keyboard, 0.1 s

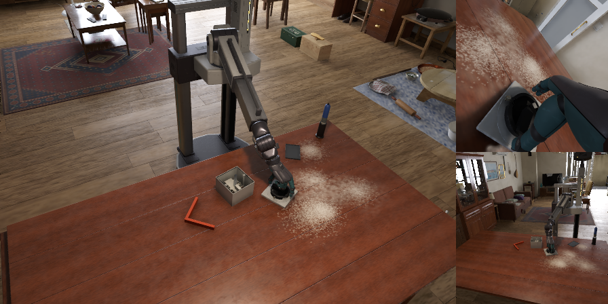R 280 1113 1034, -5 100 -7, 80 0 -60, 93, tips 15 -10 122, 24 104 119, 6 105 123, -9 31 78, -19 32 71. Base. Camera 1919, 2 66 75, 100 -3 0

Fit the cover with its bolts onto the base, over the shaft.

> a1 f2
